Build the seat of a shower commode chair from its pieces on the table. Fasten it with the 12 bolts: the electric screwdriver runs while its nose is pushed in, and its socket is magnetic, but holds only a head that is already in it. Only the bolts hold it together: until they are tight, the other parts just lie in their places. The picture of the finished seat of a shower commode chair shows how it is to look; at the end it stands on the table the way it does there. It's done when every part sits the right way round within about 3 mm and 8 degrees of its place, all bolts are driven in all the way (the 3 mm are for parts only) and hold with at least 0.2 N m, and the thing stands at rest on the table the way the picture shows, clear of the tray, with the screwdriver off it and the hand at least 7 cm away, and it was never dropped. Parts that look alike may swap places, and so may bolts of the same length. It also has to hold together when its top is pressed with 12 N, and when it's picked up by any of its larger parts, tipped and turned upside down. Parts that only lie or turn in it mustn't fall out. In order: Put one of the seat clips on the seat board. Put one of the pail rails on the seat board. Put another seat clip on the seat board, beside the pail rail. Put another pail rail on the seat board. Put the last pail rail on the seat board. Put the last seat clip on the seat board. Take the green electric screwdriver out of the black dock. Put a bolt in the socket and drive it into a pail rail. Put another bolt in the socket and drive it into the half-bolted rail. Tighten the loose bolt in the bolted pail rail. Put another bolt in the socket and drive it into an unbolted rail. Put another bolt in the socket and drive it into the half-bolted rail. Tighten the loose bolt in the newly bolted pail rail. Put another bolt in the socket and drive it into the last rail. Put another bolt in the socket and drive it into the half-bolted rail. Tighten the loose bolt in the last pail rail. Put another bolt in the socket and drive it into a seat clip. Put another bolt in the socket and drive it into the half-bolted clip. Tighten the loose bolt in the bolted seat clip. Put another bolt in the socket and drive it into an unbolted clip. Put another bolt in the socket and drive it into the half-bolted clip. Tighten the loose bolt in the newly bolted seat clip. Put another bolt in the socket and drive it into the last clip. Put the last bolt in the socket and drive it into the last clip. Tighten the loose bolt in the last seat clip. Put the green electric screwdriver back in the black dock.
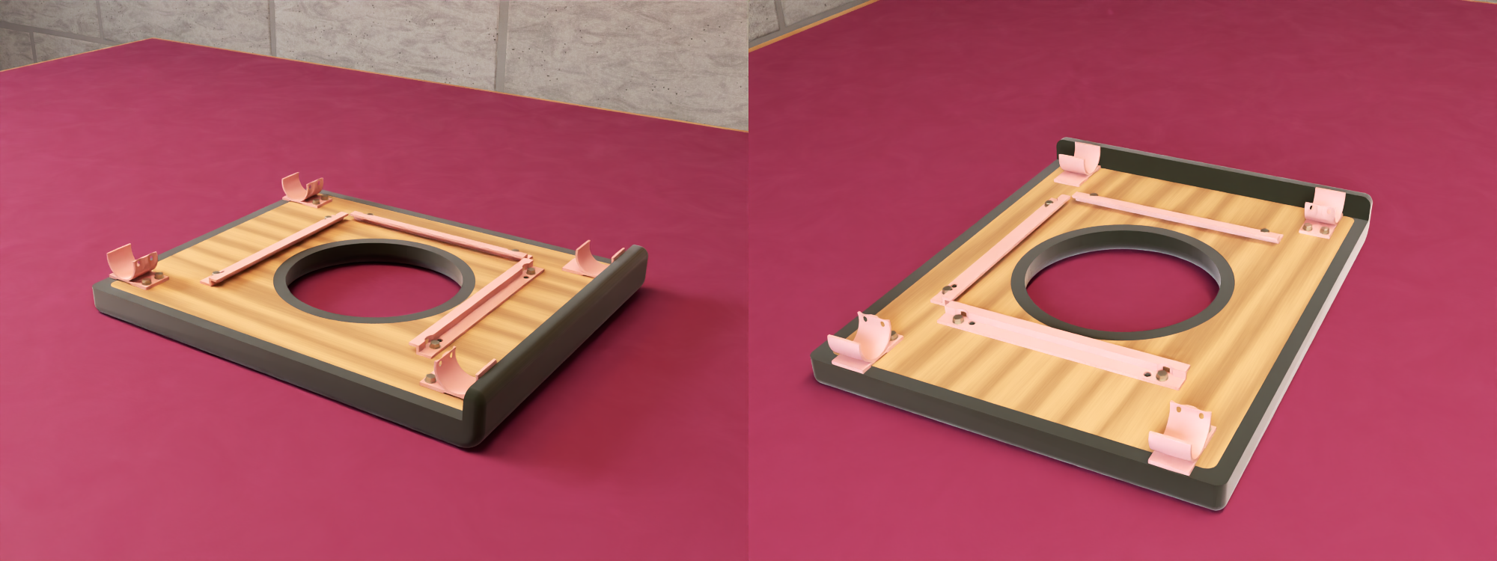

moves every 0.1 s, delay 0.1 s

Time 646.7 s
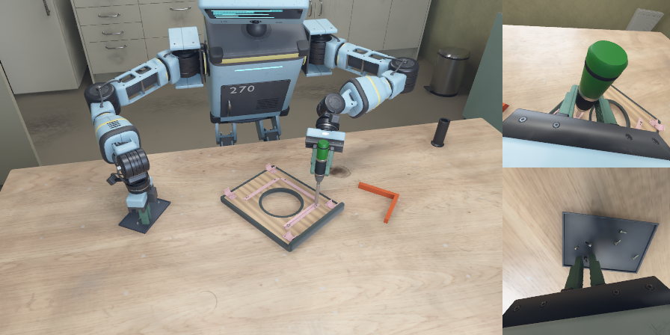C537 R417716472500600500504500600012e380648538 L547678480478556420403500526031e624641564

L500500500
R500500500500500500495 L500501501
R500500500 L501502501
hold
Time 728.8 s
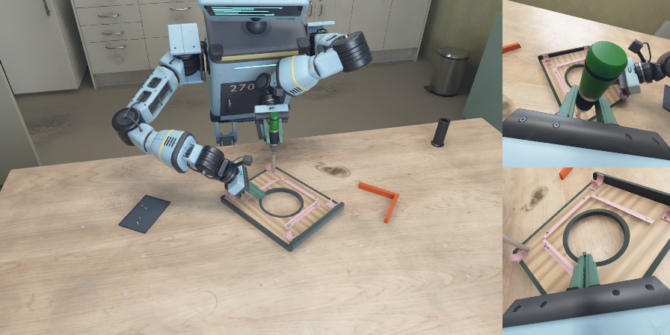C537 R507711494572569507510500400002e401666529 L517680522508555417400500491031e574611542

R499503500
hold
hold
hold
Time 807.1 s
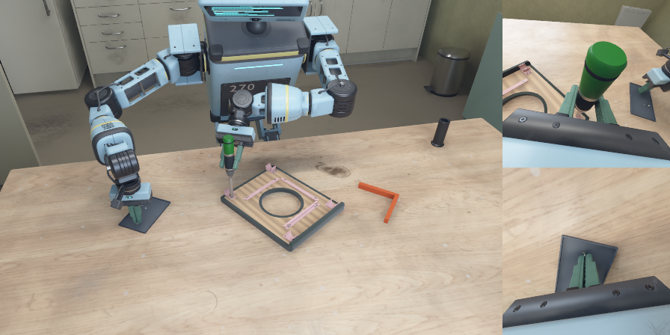C537 R410717472500600499400500492002e378654543 L481679489480555419403501525031e569648538

hold
hold
hold
hold
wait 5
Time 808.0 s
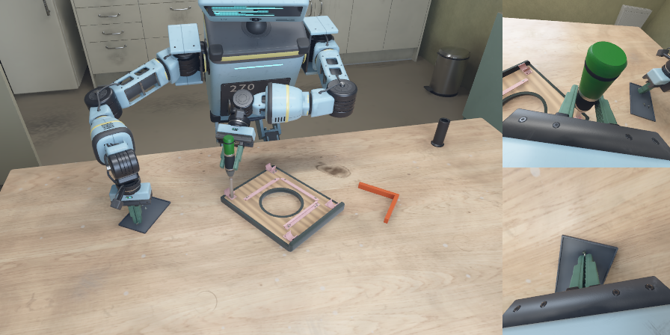C537 R410717472500600499400500492002e378654543 L481679489480555419403501525031e569648538

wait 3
L500500501
L500501501
hold
hold
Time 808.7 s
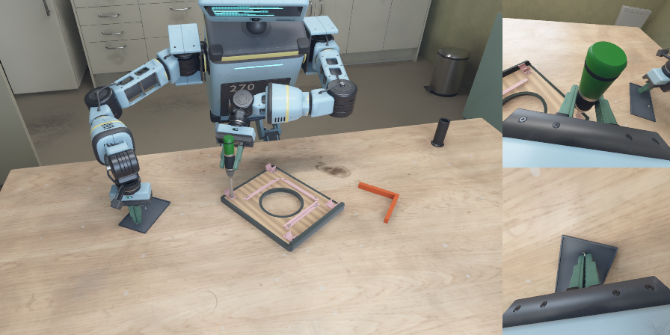C537 R410717472500600499400500492002e378654543 L481679489480555419403501525031e569648538

L500501501501500500500
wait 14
L501501500
R500496500
R500489500
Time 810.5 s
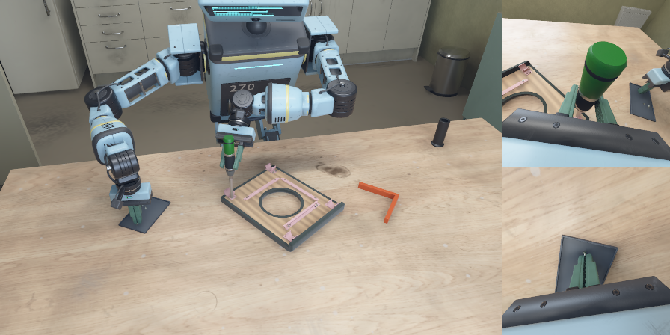C537 R410717472500600499400500492002e378653543 L481679489480555419403500525031e569648538

R502479499501502500500 L500503500
R505473499501505499500 L500505500
R512477499502515498500 L501506500
R518486500503525496500e505496494 L501506500
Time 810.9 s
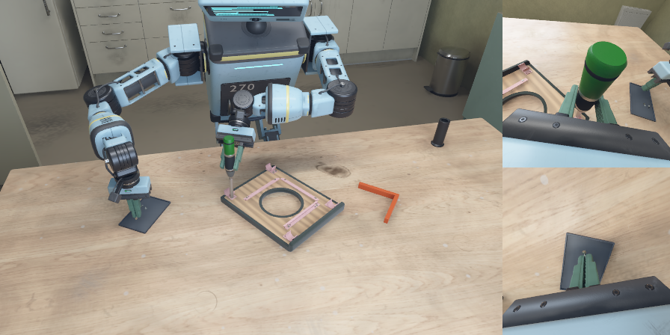C537 R411707472501600500400501498002e378651541 L481680489480555419403500525031e569648538

R523495499504532495500 L500506499
R525499498505536495500
R526501499506537495500
R526501500507537495500
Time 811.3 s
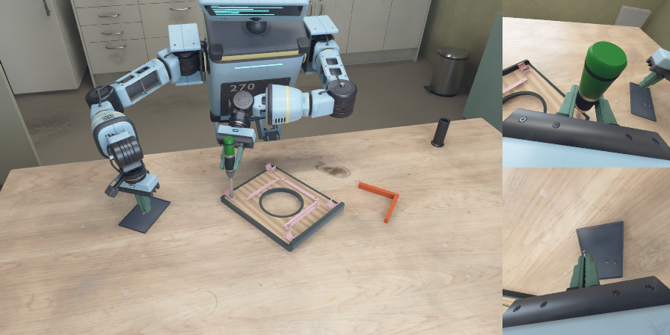C537 R423705472511599505415507552002e382652538 L481680489480555419403500525031e569648538

R527500499508538495500 L500505499
R527499498509538496500e510502491 L499505498
R527498499510537496500
R526498499511537497500 L500505499
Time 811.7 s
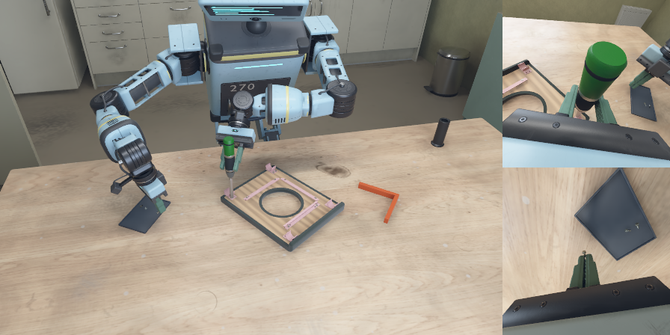C537 R434705472521597509456501590002e386654535 L480680489480555419403501525031e568648538

R526499498512537497500
R526500498513536497500 L500505499
R526500498514536498500
R526499498515536499500e512501492
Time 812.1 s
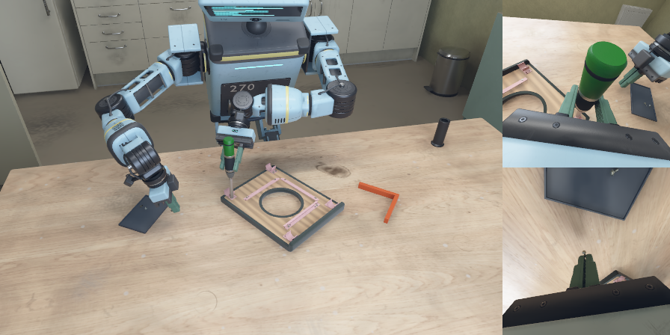C537 R444704472530595513502486599002e391656531 L481681489480555419403501525031e568648538

R527499498515535499500 L500501499
R528499498516535499500 L500498500
R527499498517535499500 L499498500
R527499498518535500500
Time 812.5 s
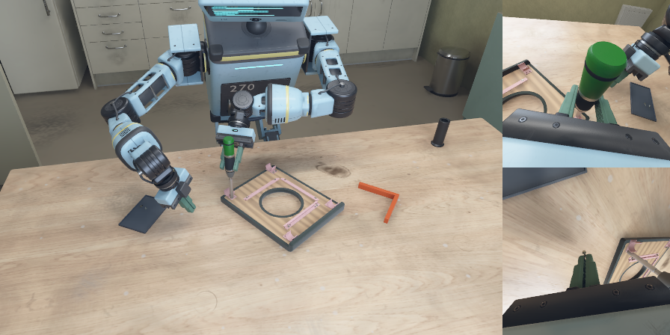C537 R458704471540590517555461574002e397658528 L480680489480555419403501524031e568648538

R527499498519534500500 L500500500
R527498499520533500500e514501493
R526498499520533501500
R526498499521532502500
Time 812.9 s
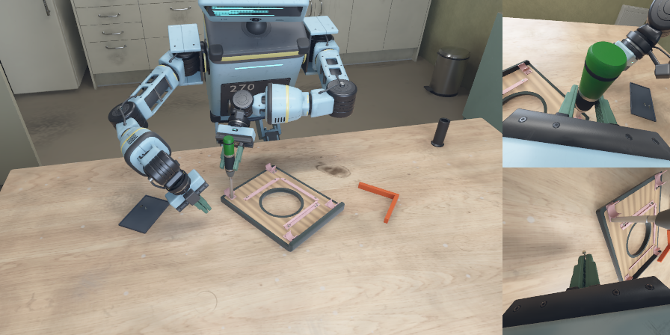C537 R468703471548585521579448533002e403659525 L481680489480555419403501525031e569648538

R526499498522531502500
R526497498523531502500
R526497498523531502500
R526499497524530502500
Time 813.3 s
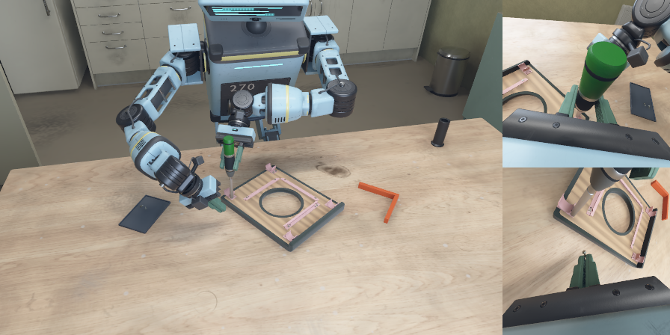C537 R479702470556579524583449476002e410660523 L481680489480555419403500525031e569648538

R526500497525529503500e517500494
R526500498526529503500
R526500498526528504500
R526501498526526503500
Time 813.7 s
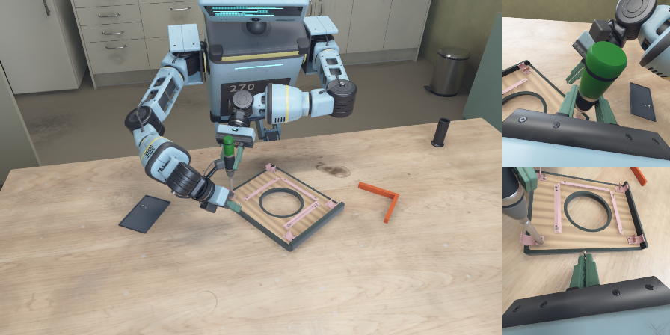C537 R492702469564571528560476423002e418661520 L481680489480555419403501525031e569648538

R522505500521521503500
R518511501516515503500
R513516502509508501500
R509518503503503500500
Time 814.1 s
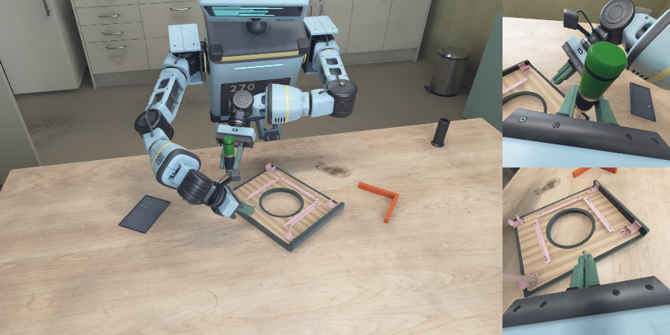C537 R500706469569566530540499409002e424664520 L481680489480555419403501525031e569648538

R505514502
R503508501
R501506501
R500506501
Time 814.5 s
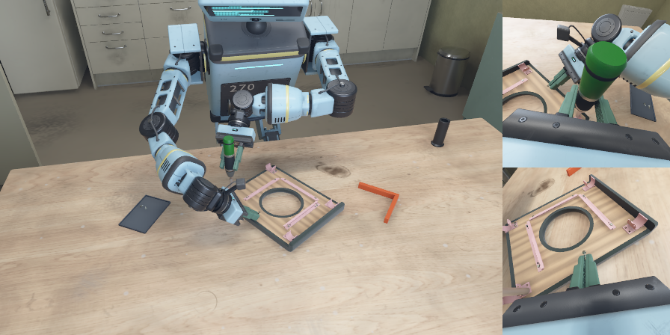C537 R502710469569566529540499408002e426666520 L481680489480555419403501525031e569648538

R500504500
R500502500
R500503500
hold
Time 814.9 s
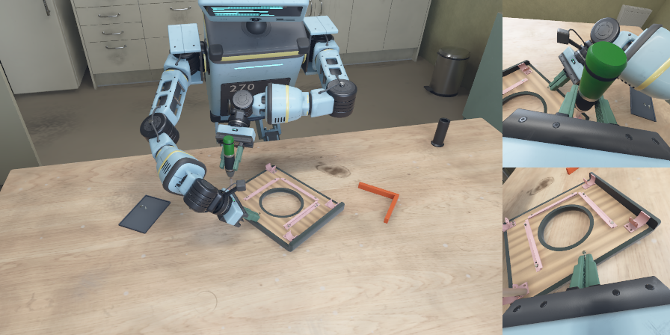C537 R502711470569566529540499408002e426666520 L481680489480555419403501525031e569648538

hold
hold
R500503500500500501500
hold
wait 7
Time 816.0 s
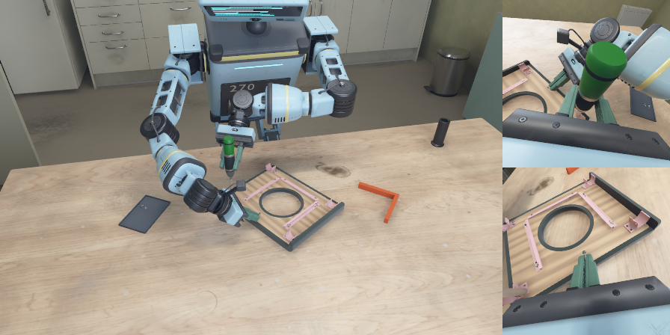C537 R502711470569566529540499408002e426666520 L480680489480555419403501525031e569648538

L499497500
L499493500
L500489499
L501487499
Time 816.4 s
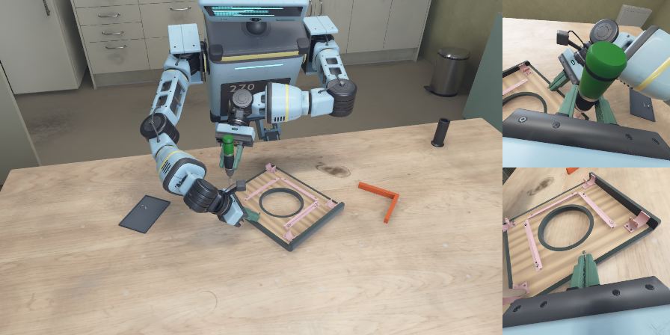C537 R502711470569566529540499408002e426666520 L480677489480556419403501525031e568646538

L502487499
R500502500 L502485499
R500498500 L502486498
R500492501 L505487498502498501500
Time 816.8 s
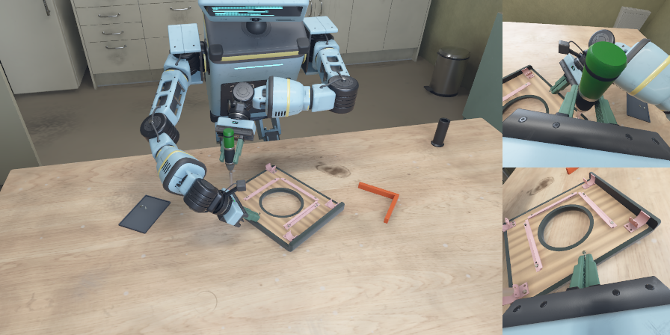C537 R502711470569567529540499408002e426666520 L481672489480556419403500525031e569643538

R500482504501502500500e488492500 L518489498508491505500
R498476510503504501500 L532491498514483510500
R496478521505509502500 L538494498517479511500
R495483531508514502500 L539496497517478510500
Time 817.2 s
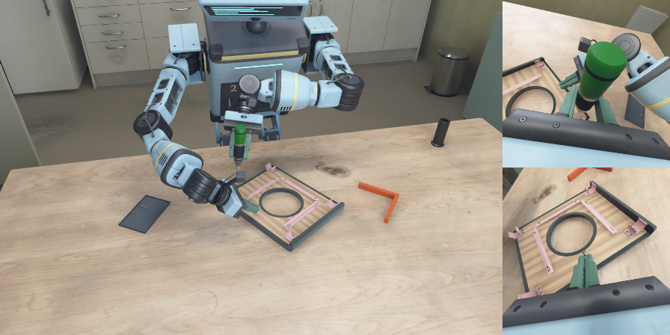C537 R501701476570567526530505405002e417664522 L495668488490570429401484498031e574642538

R493486538510517502500 L539495497517476510500
R492486541512518502500 L542494496517473509500
R492486542513518502500e458492519 L544493496516471508500
R492486541512518501500 L542493496515470507500e508489501
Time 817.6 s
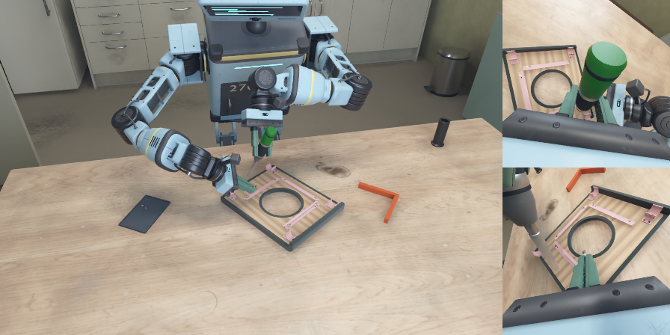C537 R497696493573566517503522402002e398662529 L513666486505585447414477455031e579642539

R496492532509514501500 L534496498512474505500e508482501
R504501520506508500500 L523500500509481503500e506482501
R508506510503503500500 L511504501505489501500e503488501
R506506504 L503505501e501492500
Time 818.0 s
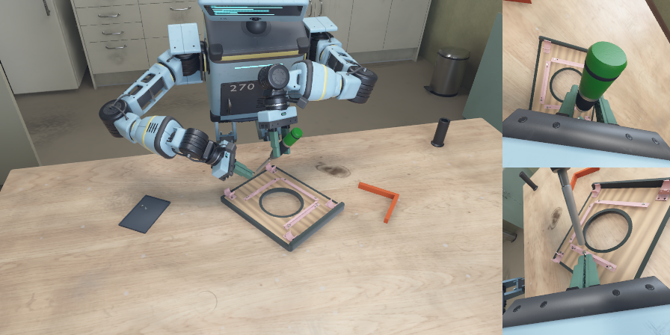C537 R498695501575565514493529405002e391661533 L521666486513590459428480434031e582636540

R503503501 L499503502
L499501502
R501499500500500500500
hold
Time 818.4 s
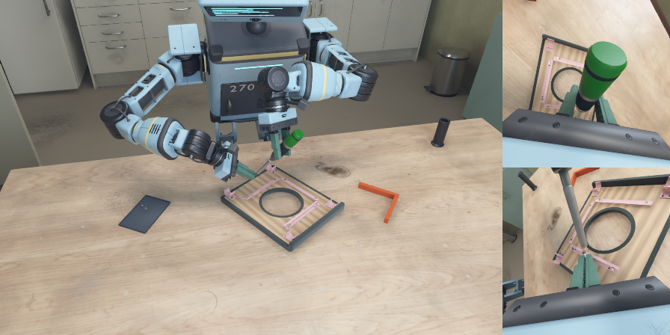C537 R499696501575565514493529405002e392662533 L521667486513590459428480433031e582635540

hold
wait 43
L498500501
L497501503
L497502503
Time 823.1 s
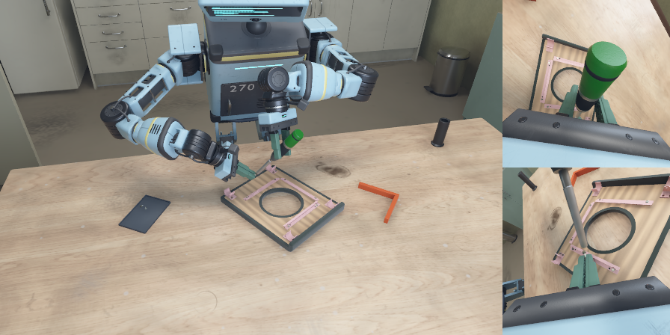C537 R499696501575565514493529405002e392662533 L520667487513590459428480433031e582635539

L498503502
L498503501
L498502501
L498501502
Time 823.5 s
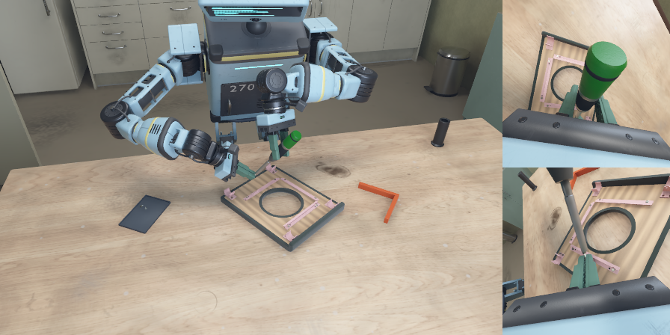C537 R499696501575565514493529405002e392662533 L519669487513590459428480433031e581636539

hold
R500499500
L500500501
hold
hold
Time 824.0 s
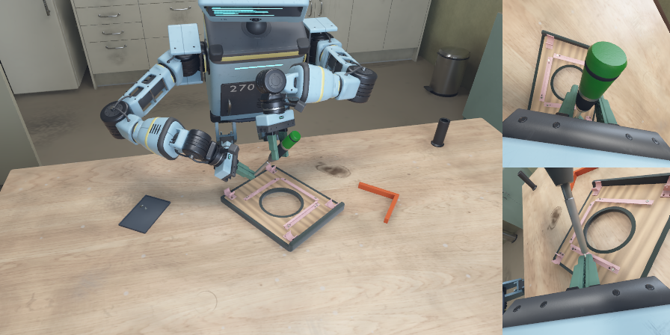C537 R499696501574565514493529405002e392662533 L519669488513590459428480433031e581636539

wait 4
L500500500
hold
L501500501
L501500502
L499499502
hold
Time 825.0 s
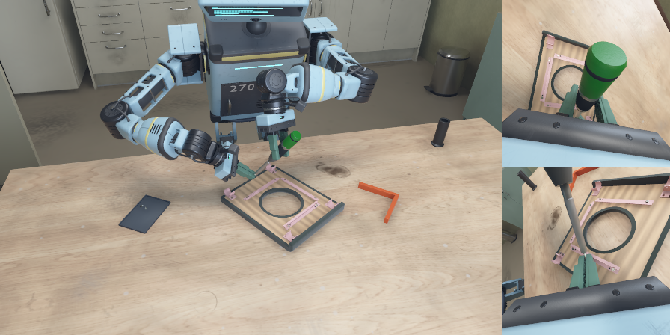C537 R499696501574565514493529405002e392662533 L519669488513590459428480433031e582636539

L497499500
L497500499498505501500
L497500499494511504500
L499501499492514506500
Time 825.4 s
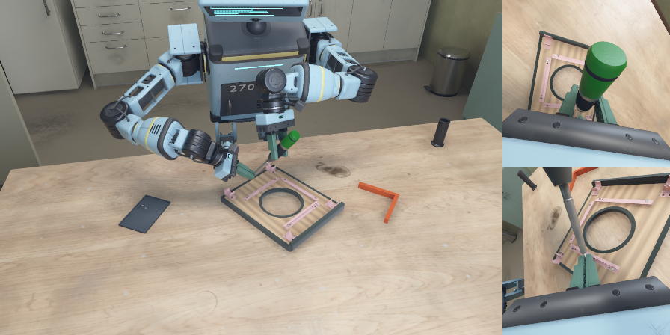C537 R499696501574565514493529405002e392662533 L518669488508589454424476440031e584637540

L499500499491515506500
L498500499491516506500
L497499499490516505500
L498499500490516505500
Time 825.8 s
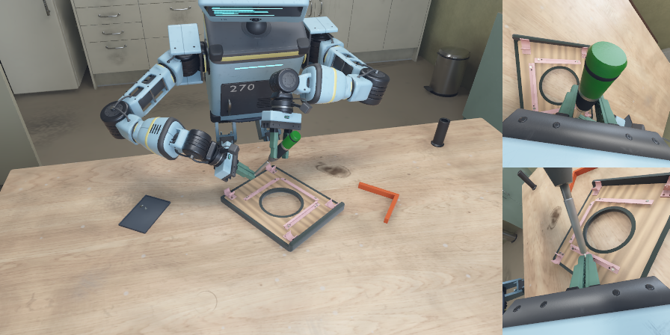C537 R499696501574565514493529405002e392662533 L518668487486580442415461466031e595641544

L498499500491516506500
L498500500491516506500
L498499500491516505500
L498499500491515505500
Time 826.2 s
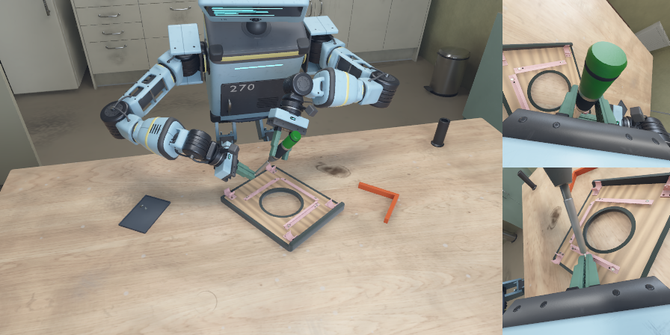C537 R499696501574565514493529405002e392662533 L517668487465569437413450493031e605646549

L497499500491515506500
L497499500491516506500
L497498501490516506500
L497498501490515506500
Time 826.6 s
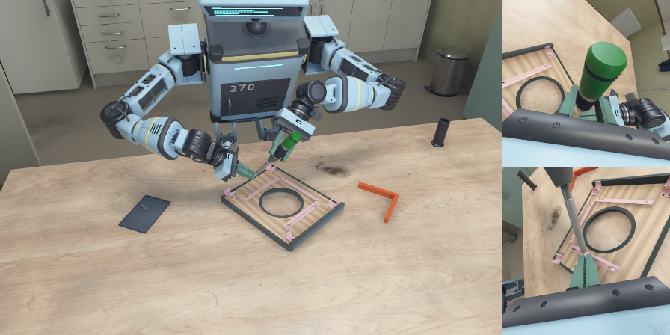C537 R499696501574565514493529405002e392662533 L516667487445556438420444521031e612652555

L497498501491515506500
L497499501491516506500
L497499502491516506500
L498499501493511504500
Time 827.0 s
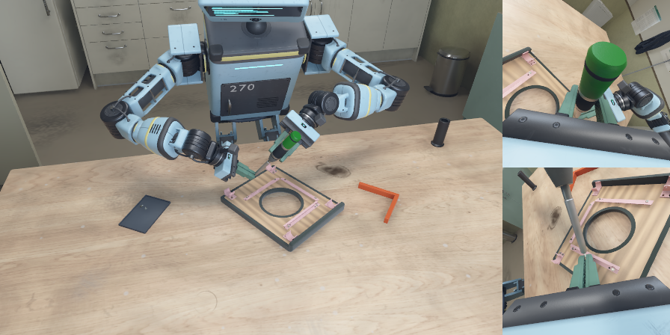C537 R499696501574565514493529405002e392662533 L515667487429545445431442543031e617655560

L499498500497505502500
hold
hold
hold
hold
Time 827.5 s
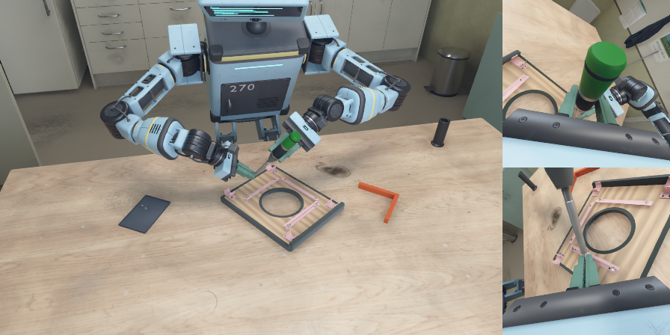C537 R499696501575565514493529405002e392662533 L515667487426542448434442548031e617655561

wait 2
L501499500
L501499499
hold
L502499500
L502499502
L501498502
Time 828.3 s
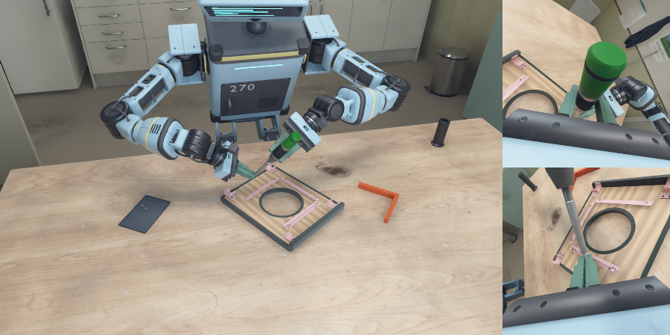C537 R499696501575565514493529405002e392662533 L515667487426542447434442547031e618655561

L499498502
L498498500
L498499499502498499500
L500500499505492497500
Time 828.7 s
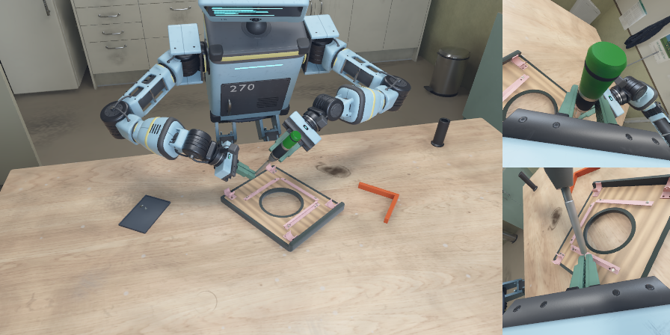C537 R499696501575565514493529405002e392662533 L515667487427543447432443546031e617655560

L502501500508486496500
L503501499509484495500
L502501499510484495500
L502501500510485495500e487488488
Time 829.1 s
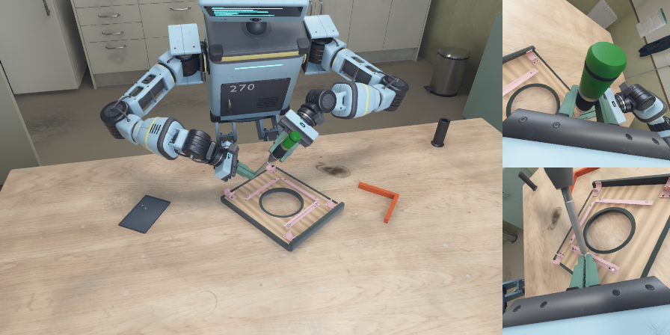C537 R499696501575565514493529405002e392662533 L515667487441554440422444526031e613653556

L502501500509485495500
L502501500509484495500
L501502500510484495500
L501501500510485495500
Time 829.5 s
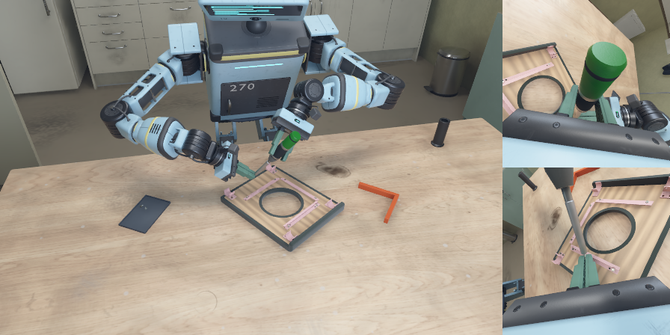C537 R499696501575565514493529405002e392661533 L516668487461567437414449499031e606647550

L502501501509485495500
L502501502509484495500
L502501502510484495500
L502501501510484495500
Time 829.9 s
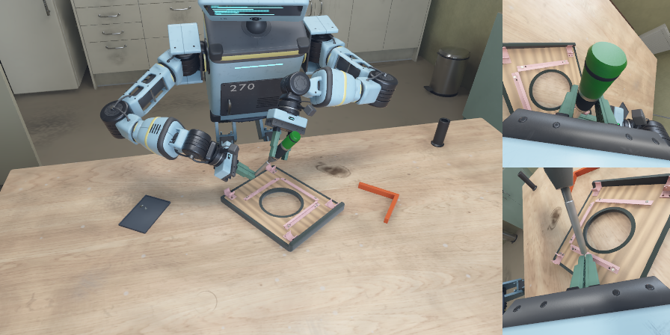C537 R499696501574565514493529405001e392661533 L518669487484579441414459469031e597642545

L501500501510485495500
L501500501510485495500
L501500502509484495500
L501500503509484495500
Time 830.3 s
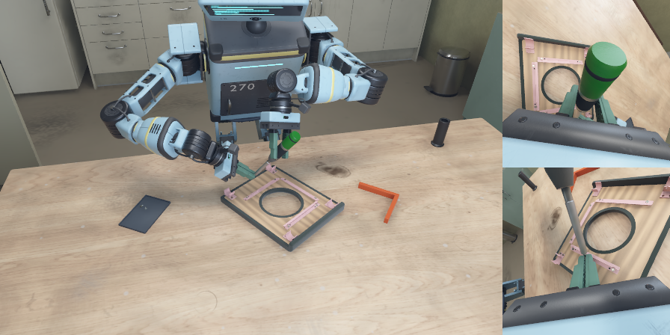C537 R499696501574565514492529405001e392661533 L518669487504587452422473444031e587638541

L501499502508487496500
L500499501505493498500
hold
L500498501
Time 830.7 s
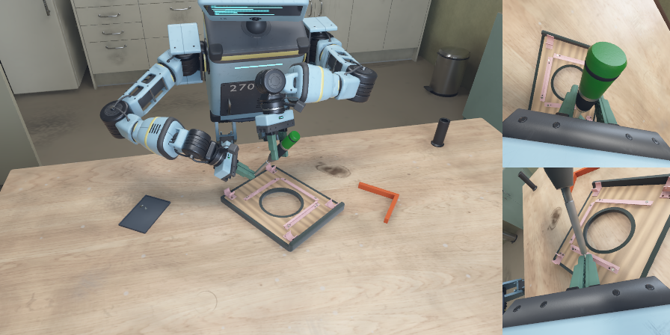C537 R499696501575565514493529405002e392661533 L519669488514590459428481433031e581636539

hold
hold
L499499500
hold
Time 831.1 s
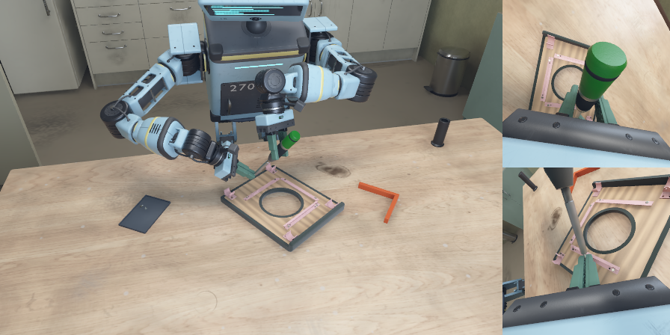C537 R499696501575565514493529405002e392661533 L519669488514590459428481433031e581635539

hold
hold
L500498501
hold
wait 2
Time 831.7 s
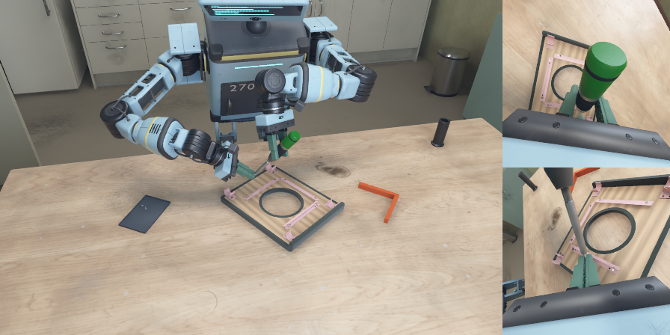C537 R499696501575565514493529405002e392661533 L519669488514590459428481433031e581635539

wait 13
L500499500
L500500499
hold
hold
R500501501500500500514
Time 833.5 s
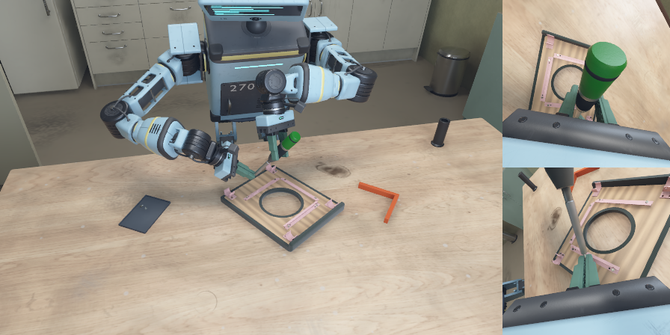C537 R499696501575565514493529405002e392661533 L519669488513591460428481434031e581636539

R500501501500500500508
L499499500
hold
hold
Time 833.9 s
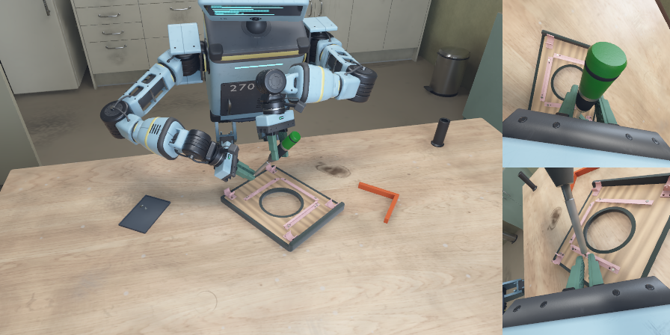C537 R499696501575565514492529405009e392661533 L519669487513591460428481433031e581636539

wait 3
R499498499
R495496498
R489494497498498500500 L499499501499501500500
R482494497491492501500 L495499501498505499500
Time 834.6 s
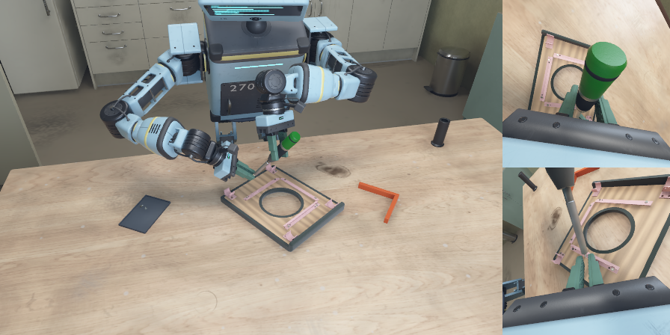C537 R497695501575565514494528404009e390661534 L519669488513590459428480434031e581636539

R478495498484486501500 L489500501496510498500
R477499498478480501500 L480501501492517497500
R476504497474476502500 L472501501489523496500
R476506497473473502500 L468501503487526495500
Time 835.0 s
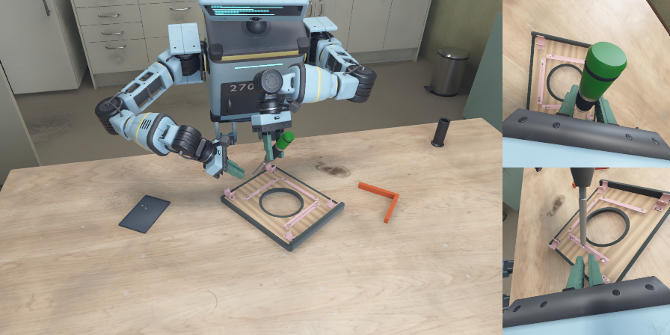C537 R489694500570570513516503401009e386659537 L512670488507586450416478451031e580636539

R476505497474472502500 L467500504485526494500
R476504497475472503500 L466500504484526492500
R476505499475472503500 L465499503484525491500
R477505499476471502500 L464499503483524490500
